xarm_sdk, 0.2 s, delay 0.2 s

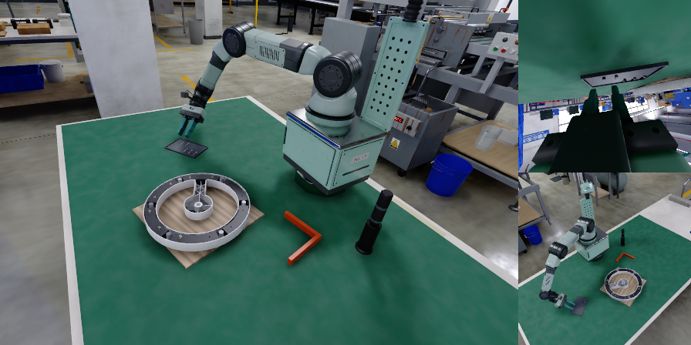R 351 -474 43, 64 46 -62, -59 81 0, 26. Camera 659 572 616, -45 -68 -58, -85 52 6
arm.set_servo_cartesian([350.7, -474.3, 42.6, -179.9, 51.9, -143.7])
arm.set_gripper_position(236)

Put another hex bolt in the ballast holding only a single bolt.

arm.set_servo_cartesian([353.6, -469.8, 34.4, -179.9, 51.9, -143.7])
arm.set_gripper_position(100)
